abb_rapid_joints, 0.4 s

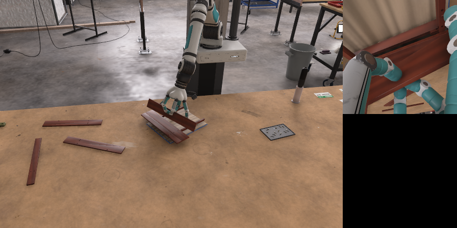R joints 28 39 100 -35 22 48, 601 -345 85, 23 -36 -90, 65 -63 42, 4, tips 0 -9 133, 89 -29 145, 6 8 133, -6 8 133, -97 -32 142. Torso joints 635. Base. Camera 1744 -494 864, -82 11 -56, 14 99 0
MoveAbsJ [27.6,38.7,100.3,-35.1,22.4,48.0], vmax, fine, tool0;
g_MoveTo 3.8;
Set_thumb [0.0,-9.2,133.1];
Set_index [89.5,-29.3,145.1];
Set_middle [6.2,8.5,132.9];
Set_ring [-5.6,8.3,133.5];
Set_little [-96.7,-31.6,142.1];
Set_torso [635.4];
Set_base [0.0,0.0,0.0];

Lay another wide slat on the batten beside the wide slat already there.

MoveAbsJ [26.7,39.7,102.8,-53.9,18.9,80.8], vmax, fine, tool0;
g_MoveTo 0.0;
Set_thumb [0.0,-3.2,128.2];
Set_index [89.4,-29.5,144.4];
Set_middle [4.2,3.6,129.1];
Set_ring [-3.6,2.4,129.4];
Set_little [-99.4,-32.4,140.2];
